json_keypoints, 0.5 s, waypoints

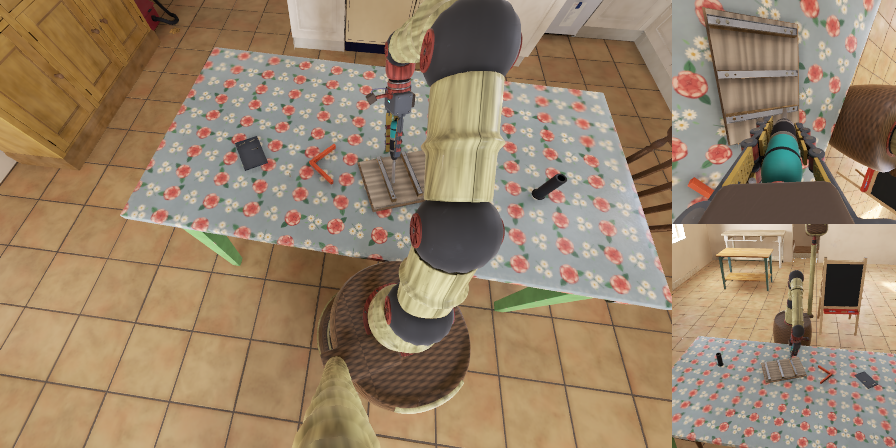R 520 -192 940, -40 4 -92, -91 9 40, 34. Base. Camera 36 171 1623, 38 -13 -92, -31 -95 0
{"arm": {"points": [567.6, -197.3, 1049.7, 544.2, -194.9, 929.0, 495.3, -189.9, 950.5]}, "base": [0.0, 0.0, 0.000]}

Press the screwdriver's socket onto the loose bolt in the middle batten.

{"arm": {"points": [568.3, -257.1, 1078.5, 561.4, -256.5, 958.3, 541.7, -254.5, 961.1]}, "base": [-0.3, -0.5, 0.000]}
